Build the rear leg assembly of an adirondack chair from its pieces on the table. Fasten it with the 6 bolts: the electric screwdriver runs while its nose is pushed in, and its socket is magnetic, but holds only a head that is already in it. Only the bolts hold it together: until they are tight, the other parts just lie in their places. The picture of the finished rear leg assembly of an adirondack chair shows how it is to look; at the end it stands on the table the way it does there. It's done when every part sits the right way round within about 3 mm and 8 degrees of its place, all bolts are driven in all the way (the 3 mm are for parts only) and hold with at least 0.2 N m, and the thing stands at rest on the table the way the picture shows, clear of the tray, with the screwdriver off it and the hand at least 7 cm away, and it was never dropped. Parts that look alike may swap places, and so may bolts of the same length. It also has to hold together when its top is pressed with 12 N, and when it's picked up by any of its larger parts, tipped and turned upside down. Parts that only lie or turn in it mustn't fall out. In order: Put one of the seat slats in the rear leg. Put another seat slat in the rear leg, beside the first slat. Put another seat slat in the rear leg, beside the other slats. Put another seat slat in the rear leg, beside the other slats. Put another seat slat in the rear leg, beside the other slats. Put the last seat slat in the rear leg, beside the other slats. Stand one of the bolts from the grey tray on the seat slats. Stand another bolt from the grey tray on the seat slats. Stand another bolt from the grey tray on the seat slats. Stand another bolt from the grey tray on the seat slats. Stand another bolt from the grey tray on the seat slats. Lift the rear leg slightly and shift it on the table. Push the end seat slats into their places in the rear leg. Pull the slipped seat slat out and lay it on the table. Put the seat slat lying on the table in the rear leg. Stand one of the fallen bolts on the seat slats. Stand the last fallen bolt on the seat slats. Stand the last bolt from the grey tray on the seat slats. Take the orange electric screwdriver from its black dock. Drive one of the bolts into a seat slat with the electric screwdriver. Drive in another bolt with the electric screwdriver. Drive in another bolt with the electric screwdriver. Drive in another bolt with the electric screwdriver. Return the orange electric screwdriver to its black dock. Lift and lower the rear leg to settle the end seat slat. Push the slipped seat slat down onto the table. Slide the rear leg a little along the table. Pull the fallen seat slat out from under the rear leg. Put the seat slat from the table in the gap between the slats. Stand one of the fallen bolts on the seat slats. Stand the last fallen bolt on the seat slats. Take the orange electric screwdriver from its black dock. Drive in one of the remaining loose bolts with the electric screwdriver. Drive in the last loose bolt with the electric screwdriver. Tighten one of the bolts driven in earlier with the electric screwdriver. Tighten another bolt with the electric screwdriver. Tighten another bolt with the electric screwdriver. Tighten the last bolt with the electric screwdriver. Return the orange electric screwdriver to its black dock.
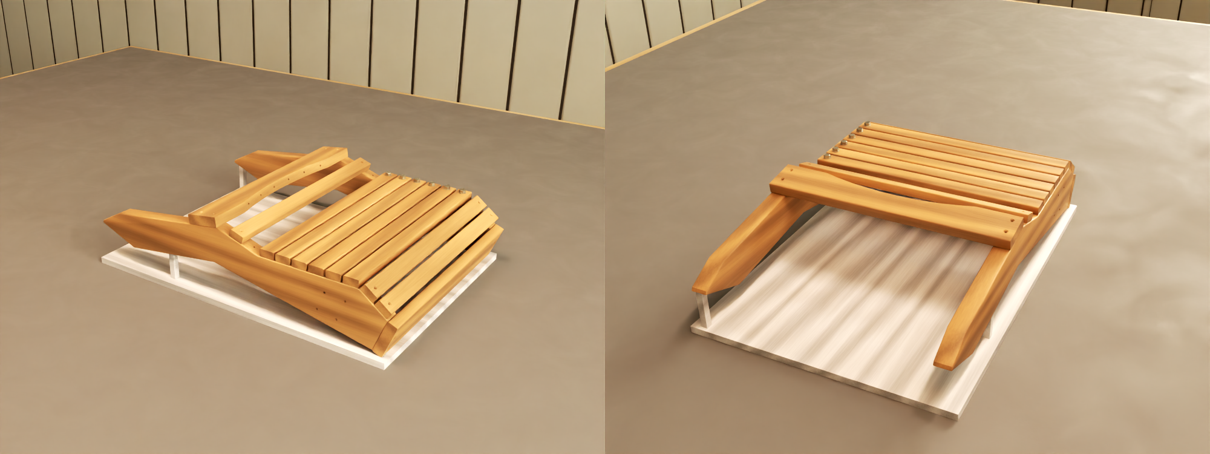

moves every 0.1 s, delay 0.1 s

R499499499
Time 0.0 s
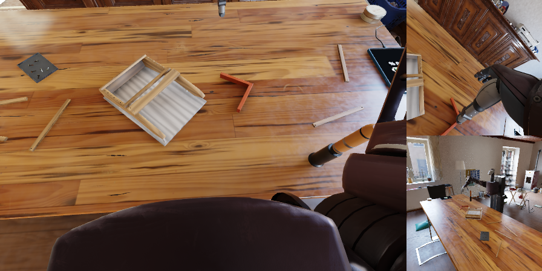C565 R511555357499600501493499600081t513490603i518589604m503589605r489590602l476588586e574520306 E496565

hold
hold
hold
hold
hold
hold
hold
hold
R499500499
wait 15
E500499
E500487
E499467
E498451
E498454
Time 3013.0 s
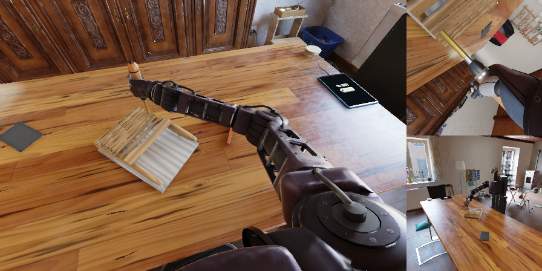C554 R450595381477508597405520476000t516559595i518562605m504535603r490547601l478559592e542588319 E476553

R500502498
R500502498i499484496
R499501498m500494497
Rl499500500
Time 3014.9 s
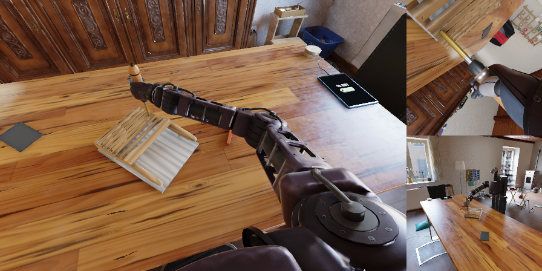C554 R450597381477508597405520476000t516559595i518562605m504535603r490547601l477559592e541589318 E476553

hold
Rm500493496
R500499498
hold
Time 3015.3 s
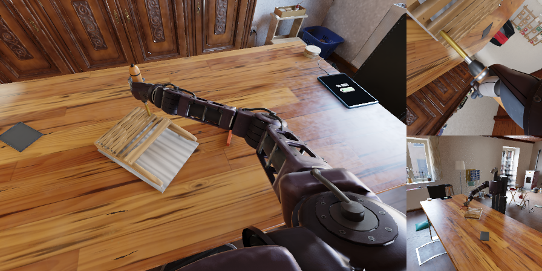C554 R450598381477508597405520475000t516559595i518562605m504535603r490547601l477559592e541590318 E476553

hold
R499498499
Rm500494497
hold
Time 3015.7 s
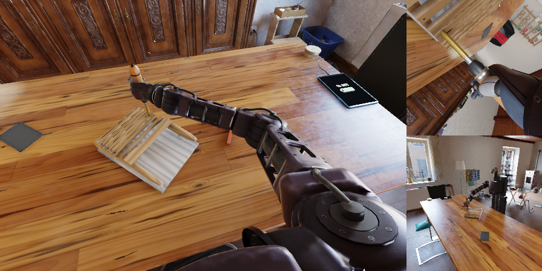C554 R450598381477508597405520476000t516559595i518562605m504535602r490547601l477559592e541590318 E476553

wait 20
Rm500493496
hold
Ri499484496
hold
hold
Rm500494497
hold
hold
hold
hold
hold
hold
hold
hold
hold
hold
hold
hold
hold
hold
hold
hold
hold
Rl499500500
hold
hold
Rl501500500
hold
hold
hold
hold
Rm500493496
hold
hold
hold
hold
Rm500494497
R499499499
R498499499
hold
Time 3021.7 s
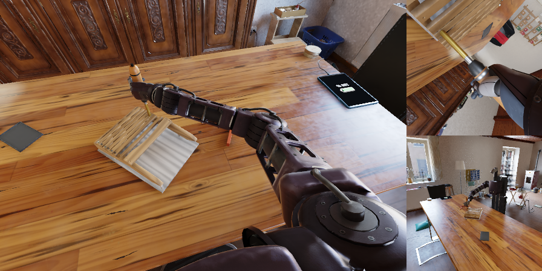C554 R450598381477508597405520476000t516559595i518562604m504535603r490547601l477559592e541589318 E476553

R498499499
R499499500
R499498500
R499498499
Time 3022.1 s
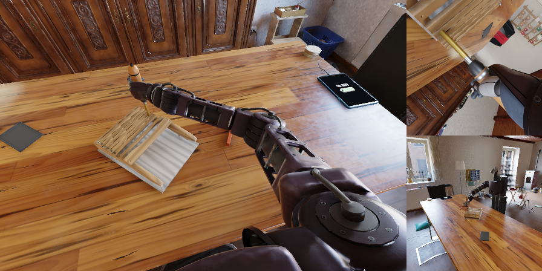C554 R449598381477508597405520476000t516559595i518562604m504535603r490547601l477559592e541589318 E476553

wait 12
Rm500493496
hold
hold
R499499499
hold
Rm500494497
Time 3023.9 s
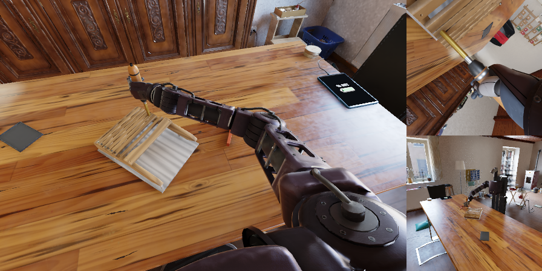C554 R449598381477508597405520476000t516559595i518562604m504535602r490547601l477559592e540589318 E476553

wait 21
Rm500493496
hold
hold
hold
hold
Rm500494497
hold
hold
Rl499500500
hold
hold
Rl501500500
Rl501499500
hold
Rl501500500
hold
hold
hold
Rl499500500
hold
hold
Rl501500500
hold
hold
hold
hold
hold
hold
Rm500493496
hold
hold
hold
hold
hold
Rm500494497
hold
hold
hold
hold
hold
hold
hold
hold
hold
hold
hold
hold
Rl499500500
hold
hold
Rl501500500
Rl501499500
hold
Rl501500500
hold
hold
hold
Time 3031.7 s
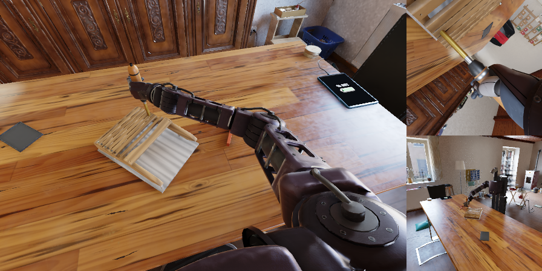C554 R449598381477508597405520476000t516559595i518562604m504535603r490547601l477559592e540589318 E476553

Rl499500500
hold
R500498498
R500497498l501500500
R500494498
R499492498
R495490492
R490491486499499500500
